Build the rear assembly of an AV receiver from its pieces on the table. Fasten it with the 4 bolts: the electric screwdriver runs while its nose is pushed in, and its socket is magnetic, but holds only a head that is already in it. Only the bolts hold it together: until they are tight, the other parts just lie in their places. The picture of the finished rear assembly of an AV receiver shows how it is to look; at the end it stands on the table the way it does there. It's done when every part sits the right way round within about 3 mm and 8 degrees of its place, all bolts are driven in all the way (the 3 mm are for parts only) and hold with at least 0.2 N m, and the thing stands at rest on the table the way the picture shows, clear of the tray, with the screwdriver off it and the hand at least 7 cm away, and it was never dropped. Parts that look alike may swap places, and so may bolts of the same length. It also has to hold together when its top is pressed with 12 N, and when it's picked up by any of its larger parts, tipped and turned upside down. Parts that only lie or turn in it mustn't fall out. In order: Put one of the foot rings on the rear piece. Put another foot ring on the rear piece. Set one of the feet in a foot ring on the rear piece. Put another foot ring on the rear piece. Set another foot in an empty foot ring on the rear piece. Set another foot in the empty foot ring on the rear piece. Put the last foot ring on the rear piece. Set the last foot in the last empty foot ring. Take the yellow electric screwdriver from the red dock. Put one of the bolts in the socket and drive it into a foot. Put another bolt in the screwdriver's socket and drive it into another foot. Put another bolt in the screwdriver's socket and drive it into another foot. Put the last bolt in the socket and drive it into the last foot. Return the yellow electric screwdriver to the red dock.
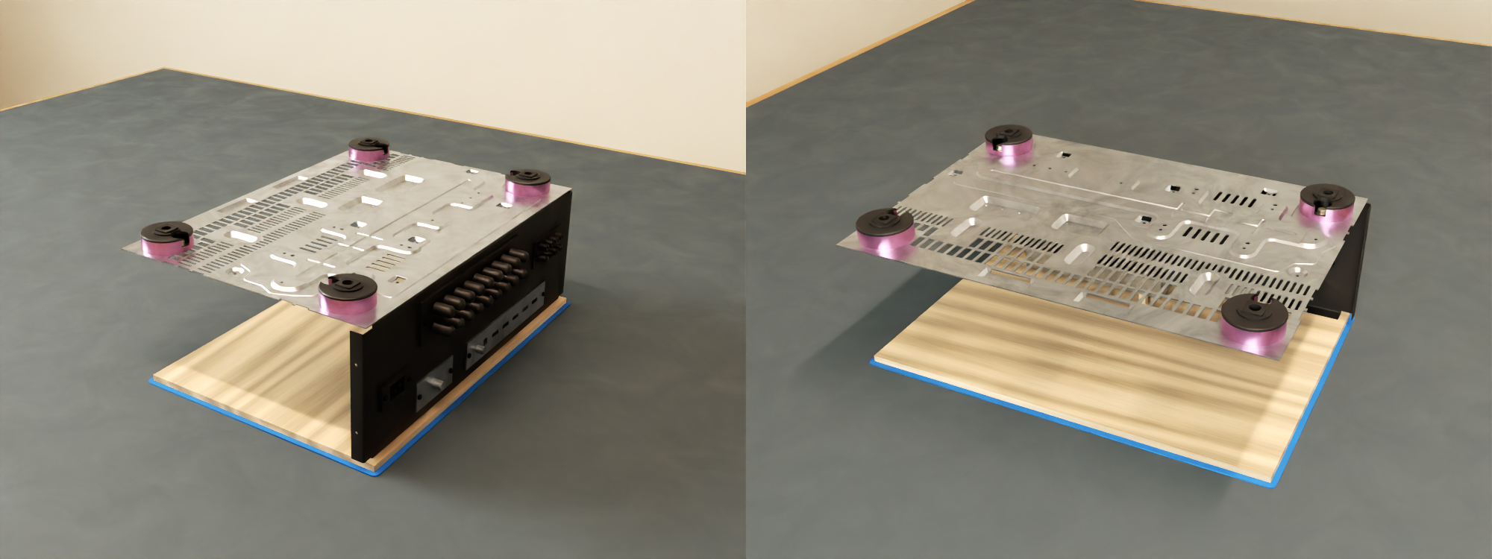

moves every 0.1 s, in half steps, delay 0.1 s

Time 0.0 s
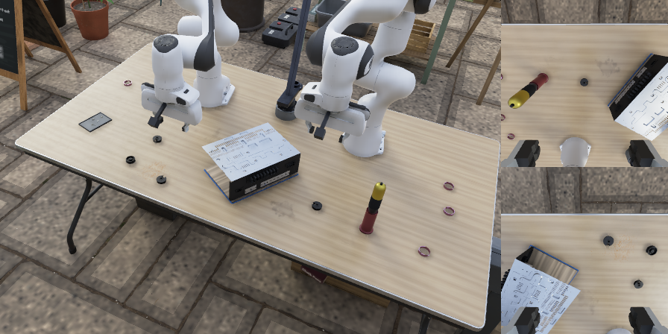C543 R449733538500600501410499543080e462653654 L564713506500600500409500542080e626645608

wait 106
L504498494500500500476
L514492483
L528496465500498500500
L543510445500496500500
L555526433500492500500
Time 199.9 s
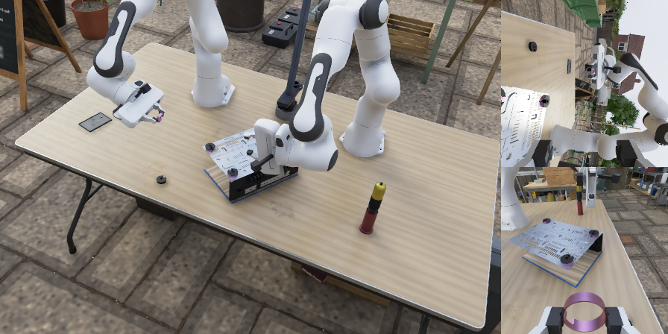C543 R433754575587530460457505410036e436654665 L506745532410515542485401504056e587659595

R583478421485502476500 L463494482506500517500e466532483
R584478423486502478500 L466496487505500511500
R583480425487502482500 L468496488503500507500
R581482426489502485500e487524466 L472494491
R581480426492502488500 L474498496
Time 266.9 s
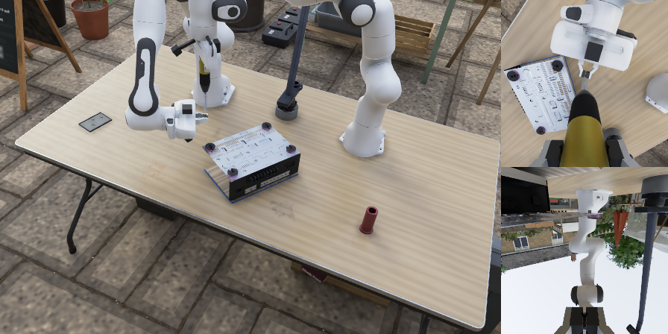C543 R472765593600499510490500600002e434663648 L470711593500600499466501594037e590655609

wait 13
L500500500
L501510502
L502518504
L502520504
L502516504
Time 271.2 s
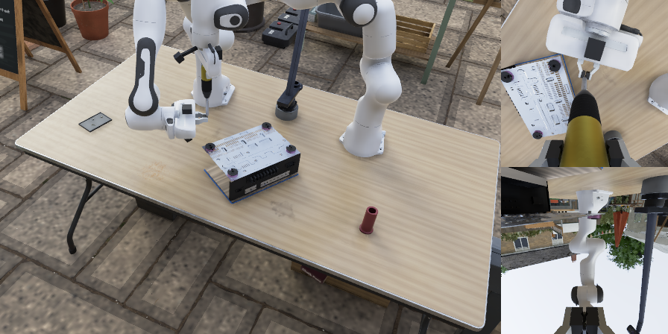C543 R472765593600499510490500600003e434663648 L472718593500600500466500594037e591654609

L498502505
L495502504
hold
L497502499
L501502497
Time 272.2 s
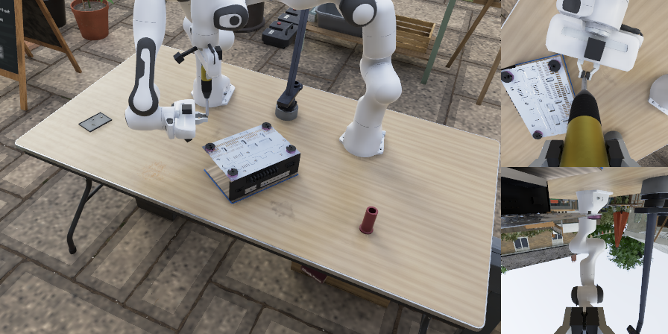C543 R472765593600499510490500600003e434663648 L472719593500600500466500594037e591655609

L498508501
R500498500 L498508501
L500506500
L500502500
R500500500 L500498500
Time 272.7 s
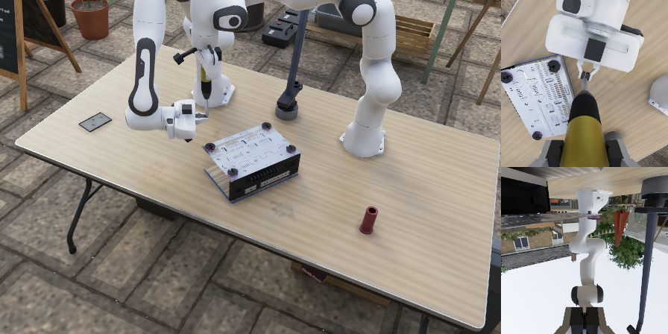C543 R472766593600499509491500600003e434663648 L471719593500600500466500594037e590655609

hold
hold
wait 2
R500496500
hold
hold
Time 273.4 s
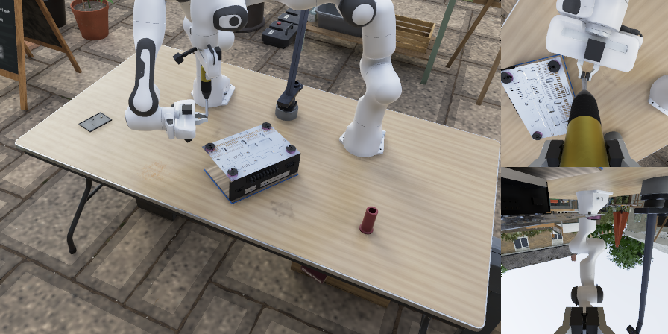C543 R472766593600499510490500600003e434664648 L471719593500600500466500594037e590655609

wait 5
R500500500500500500514
R500500500500500500511
hold
hold
R491500500 L500492500
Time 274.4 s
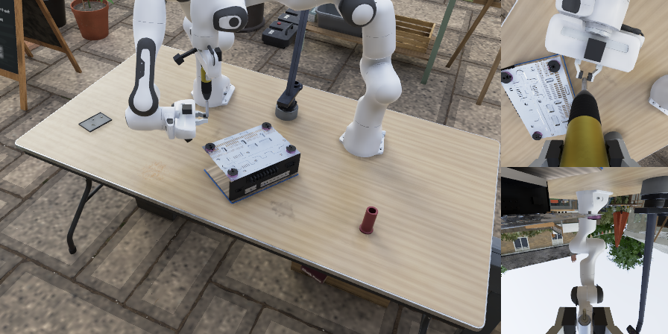C543 R472765593600499510490500600014e434663648 L472720593501600500466500594037e590655609

R472500497 L500486500
R449502499499500503500 L498484501
R422506507498500510500 L500484500
R406510516496500520500 L501486497
R405512523493500529500 L501488493
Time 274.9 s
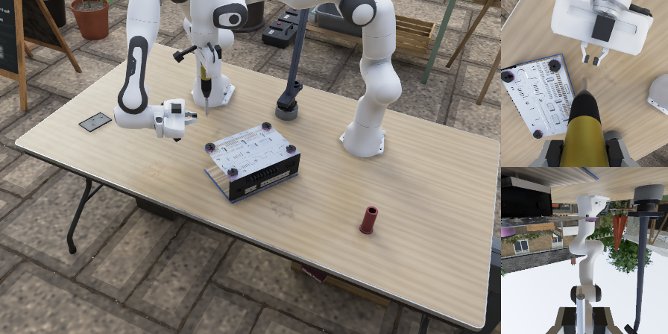C543 R457767595599506509491500600014e431664650 L471717593500600500466500594037e591655609

R413512526491500535497 L502492486
R415512530493498538509 L504496480
R416514533493498538500 L505500476
R415514536491498539497 L506504473
R414514539491496539497 L507508471
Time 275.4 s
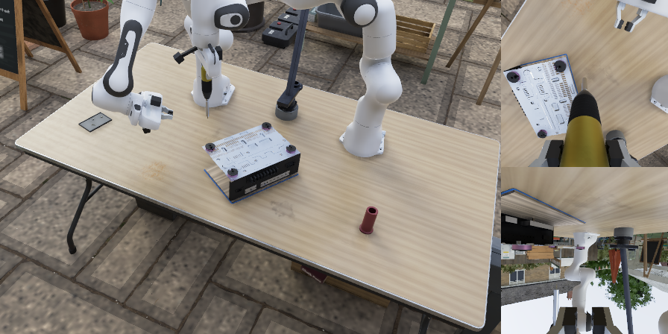C543 R436770602593535508490504599013e434659657 L472716589500600500466500594037e591655608

R414514539492496541497 L508512468
R414516539494496540503 L509514465
R414518539493496538500 L508518464
R417520540493496538500 L508518464
R415522541492496541500 L508518468
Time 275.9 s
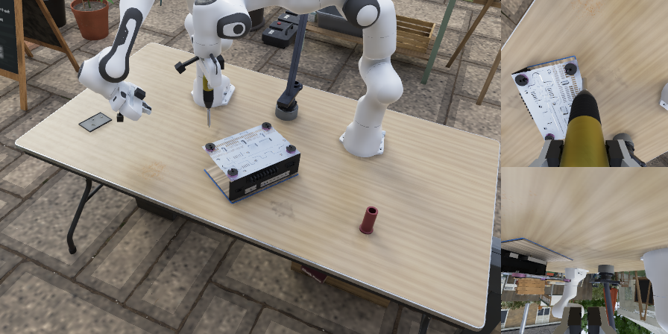C543 R411775613573568507484507599007e438654665 L474721579500600500466500594037e591655606

R415522541494496540500 L508516470
R416524542494496540500 L507516473
R418524542494496540500 L505516478
R420524541494496540500 L503516483
R420524541495494542500 L502516484
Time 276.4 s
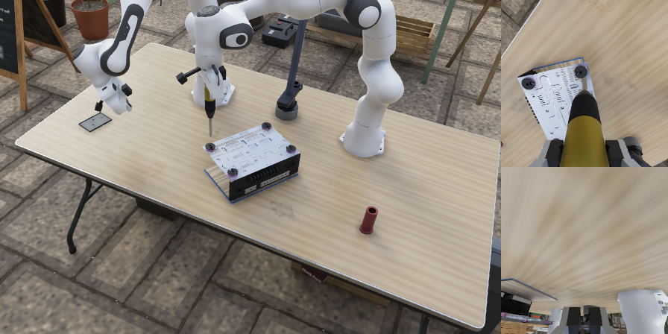C543 R391780623549587505479506598007e439652669 L476726573500600500466500594037e591655604

R420526541497494541500 L504512485
R419528539496496539500 L503510488
R421532538496496539500 L502508490
R420536541496494539500 L502510490
R417544544496496535500 L503510492
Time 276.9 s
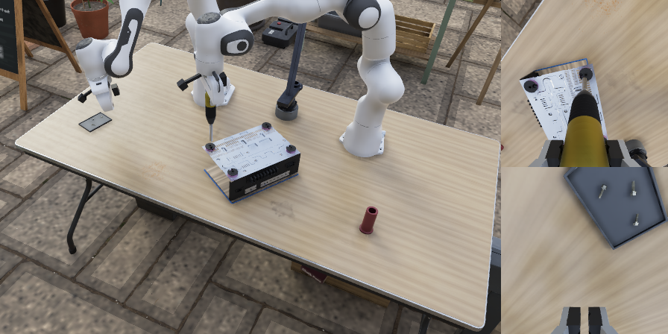C543 R369787634516599502473502596007e436653670 L477729569500600500466500594037e590655603

R420548543498498525500 L502508495
R434552534499498513500 L502506495
R453550523499498507500 L500504496
R472542517 L501504497
R484532509 L500504500
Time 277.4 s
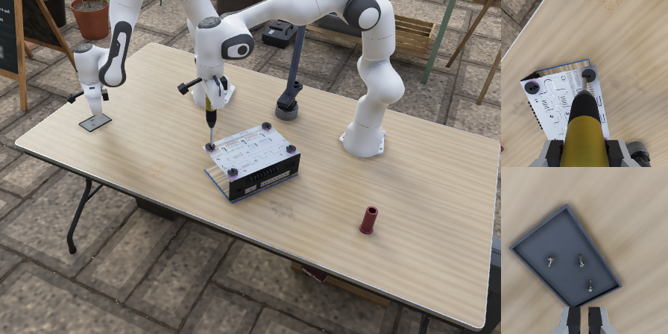C543 R352800643502600501471500596007e422662666 L477732568500600500466500594037e590656603

R494524505 L501502497
R500518500 L499502498
hold
hold
hold
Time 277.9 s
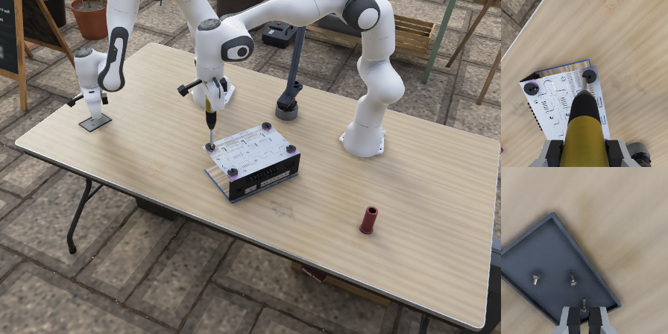C543 R351804644501600501471500596007e419664665 L477733568500600500466500594037e589656603

R500500500
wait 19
L500498500
L500504500
L500508500
L500508500
L500504500
L500504500
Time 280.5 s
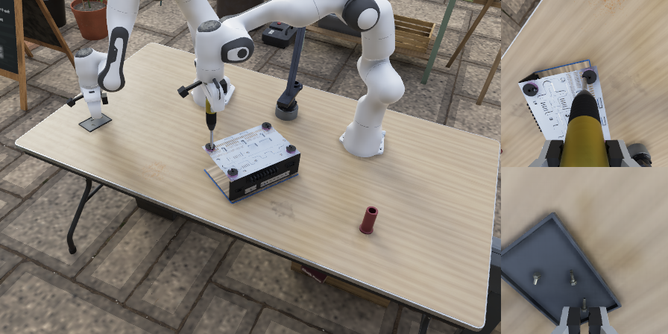C543 R351804644501600501471500596007e419664665 L477735568500600500466500594037e589656603

L500504500
L500502500
L500500500
L501500497
L501498497
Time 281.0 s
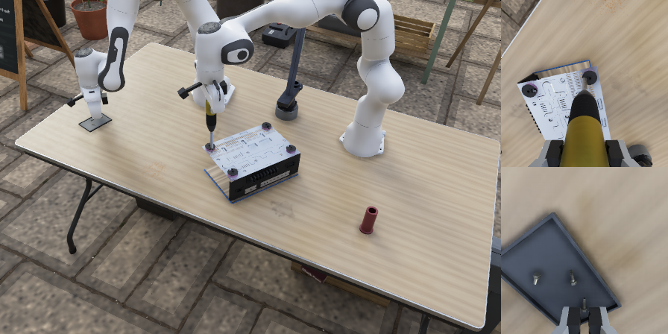C543 R351804644501600501471500596007e419664665 L477736568500600500466500594037e589656603

L502496499
L502496504
hold
L497498503
hold
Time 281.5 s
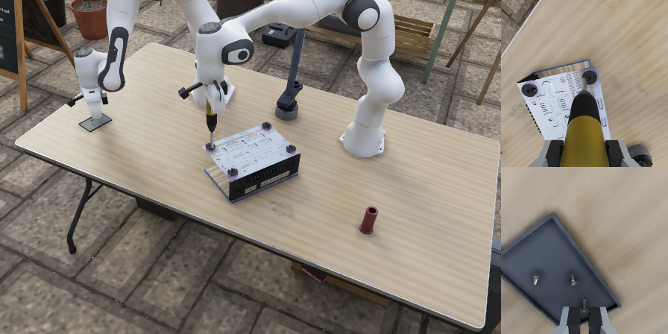C543 R351804644501600501471500596007e419664665 L477736568500600500466500594037e589656603

L496498500
hold
L498498496
L500498496
L503498497
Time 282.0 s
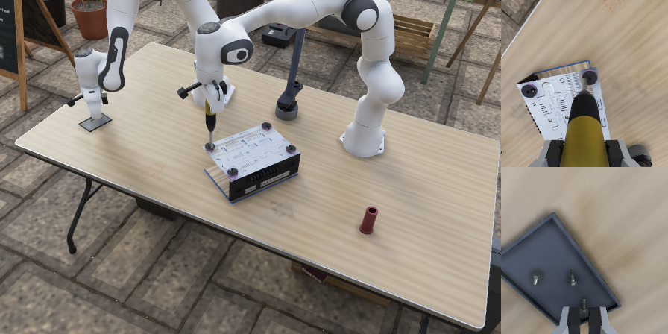C543 R351804644501600501471500596007e419664665 L477736568500600500466500594037e589657603

L504498498
L503498501
L501498502
L500498504
hold
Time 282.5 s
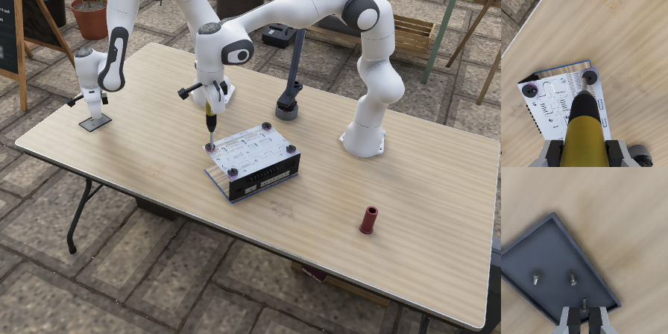C543 R351804644501600501471500596007e419664665 L477736567500600500466500594037e589656602

hold
L500498500
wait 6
L500500500
L501502497
L501502497
